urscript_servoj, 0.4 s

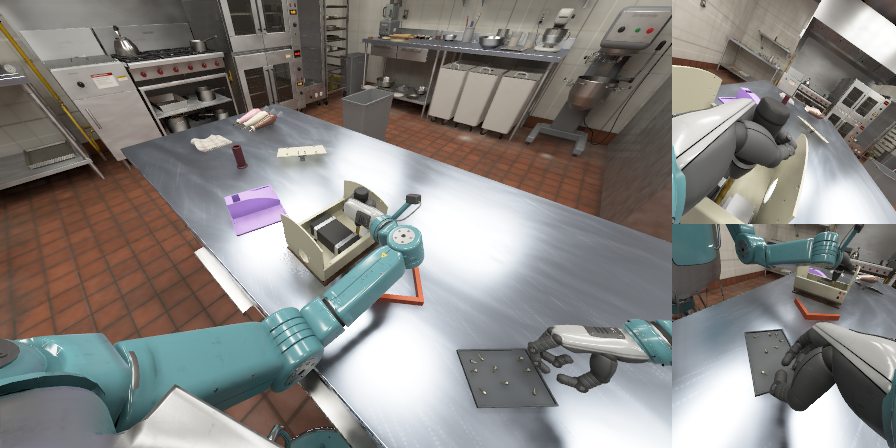R joints 47 59 -44 84 112 -85 -50, 408 -302 37, -47 16 -87, 31 95 0, 2, tips 18 34 106, 18 59 108, 6 43 74. L joints 42 -16 -27 71 -76 -84 152, 662 143 149, 95 19 -26, 19 -98 -4, 0, tips 15 -43 122, 21 -47 125, 5 -42 122. Torso joints 230. Base. Head 21 45. Camera 176 29 527, 66 26 -70, 36 -93 0
servoj([0.8240, 1.0231, -0.7716, 1.4723, 1.9556, -1.4914, -0.8769]) # right
rq_move(249) # right
set_thumb([0.018, 0.034, 0.106]) # right
set_index([0.018, 0.059, 0.108]) # right
set_middle([0.006, 0.043, 0.074]) # right
servoj([0.7311, -0.2784, -0.4682, 1.2412, -1.3318, -1.4606, 2.6518]) # left
rq_move(255) # left
set_thumb([0.015, -0.043, 0.122]) # left
set_index([0.021, -0.047, 0.125]) # left
set_middle([0.005, -0.042, 0.122]) # left
set_torso([0.230])
set_base([0.000, 0.000, 0.0000])
set_head([0.3696, 0.7786])

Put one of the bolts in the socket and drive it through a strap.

servoj([0.8247, 1.0231, -0.7715, 1.4725, 1.9555, -1.4917, -0.8760]) # right
set_middle([0.006, 0.044, 0.074]) # right
servoj([0.7322, -0.2814, -0.4649, 1.2443, -1.3289, -1.4665, 2.6415]) # left
set_thumb([0.029, -0.075, 0.104]) # left
set_index([0.017, -0.013, 0.101]) # left
set_middle([0.005, -0.035, 0.117]) # left
set_head([0.3676, 0.7788])
